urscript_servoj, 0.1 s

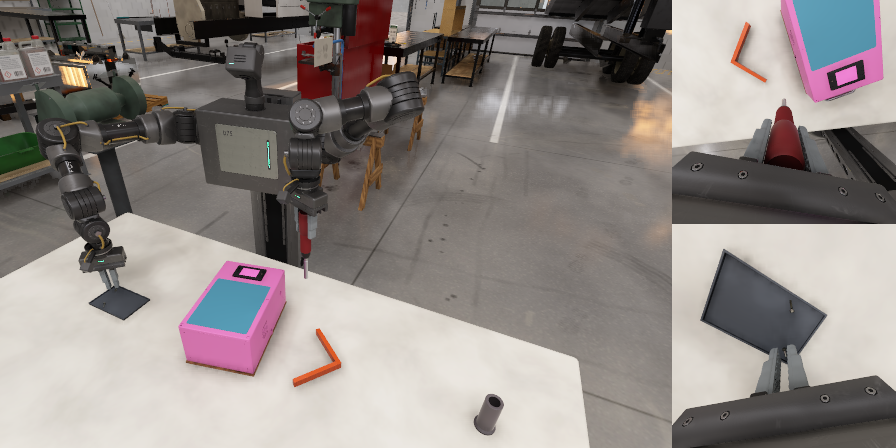R joints 98 36 -123 100 -61 2 -61, 515 -298 38, 0 0 -100, 55 -83 -1, 11. L joints 139 41 -123 121 -74 32 -47, 439 307 312, -1 0 -100, -50 -86 0, 35. Torso joints 684. Base. Camera 1212 567 838, -83 -19 -53, -25 97 4
servoj([1.7090, 0.6294, -2.1540, 1.7462, -1.0568, 0.0346, -1.0679]) # right
rq_move(230) # right
servoj([2.4330, 0.7202, -2.1545, 2.1050, -1.2920, 0.5540, -0.8264]) # left
rq_move(175) # left
set_torso([0.684])
set_base([0.000, 0.000, 0.0000])

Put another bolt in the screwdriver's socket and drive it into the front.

servoj([1.7042, 0.6296, -2.1539, 1.7510, -1.0533, 0.0206, -1.0592]) # right
servoj([2.4348, 0.7193, -2.1536, 2.1049, -1.2930, 0.5562, -0.8260]) # left
rq_move(204) # left
set_base([0.000, 0.000, -0.0004])
